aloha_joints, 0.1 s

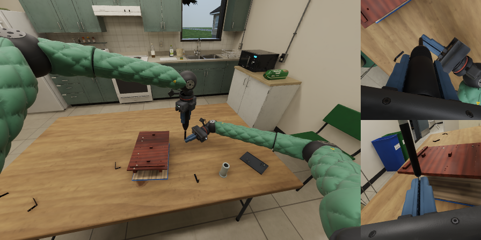R joints 55 52 -76 96 -26 66 -99, 689 -145 923, -34 93 -13, 94 35 0, 2. L joints 110 14 -108 103 -74 74 123, 684 -135 1088, 1 1 -100, 65 -76 0, 36. Torso joints 717. Base. Camera 152 -18 1490, 79 -13 -60, -16 -99 0
[1.913, 0.250, -1.888, 1.793, -1.300, 1.289, 2.155, 0.33, 0.967, 0.905, -1.320, 1.673, -0.449, 1.149, -1.733, 0.02, 0.717, 0.000, 0.000, 0.000]

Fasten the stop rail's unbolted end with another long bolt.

[1.907, 0.251, -1.881, 1.790, -1.304, 1.296, 2.085, 0.00, 0.966, 0.905, -1.320, 1.673, -0.447, 1.149, -1.733, 0.00, 0.717, 0.000, 0.000, 0.000]
